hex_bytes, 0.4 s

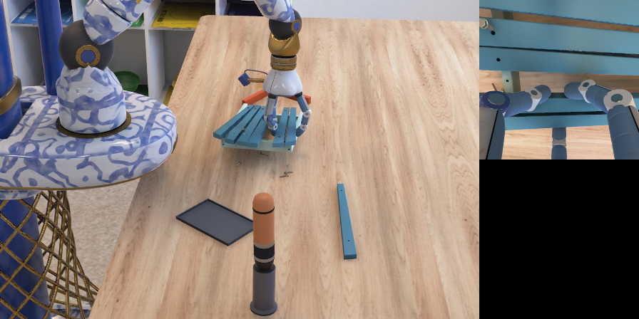R 96 844 1686, -3 99 -13, 63 12 77, 36, tips 0 -20 145, 18 5 144, -35 20 147. Base. Camera 903, 0 48 88, 100 0 0

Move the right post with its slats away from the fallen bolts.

7AB84C7F4800800800D898008008007FD80D7FC800800800800800800
